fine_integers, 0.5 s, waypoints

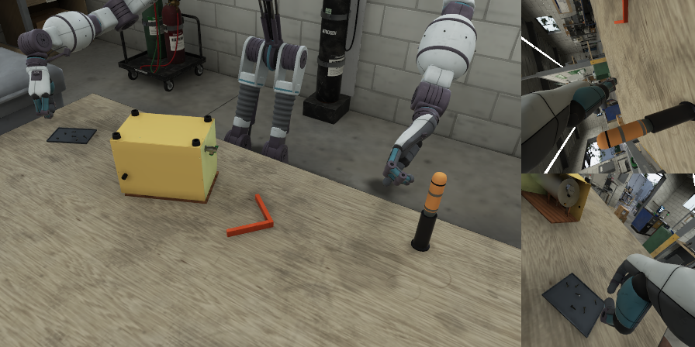R 725 -454 90, 0 0 -100, 81 59 0, 2, tips 24 41 133, 27 74 135, 8 54 93. L 649 801 205, 64 66 -39, -72 70 0, 0, tips 83 -118 98, 33 -100 130, 7 -105 137. Base. Camera 1609 871 856, -71 -39 -58, -48 88 0
72527,-45450,8994,-14212,-28000,-53,240,2374,4124,13302,2671,7420,13477,807,5388,9303,64939,80089,20497,-7823,18534,5132,0,8335,-11786,9839,3323,-10049,12991,671,-10465,13718,0,0,0

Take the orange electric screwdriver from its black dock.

72518,-45464,9020,-14213,-28003,-68,263,2362,4120,13303,2631,7439,13482,797,5388,9314,67848,85697,18137,-7835,18526,5152,0,8294,-11808,9843,3255,-10002,12947,673,-10482,13723,-3,11,1
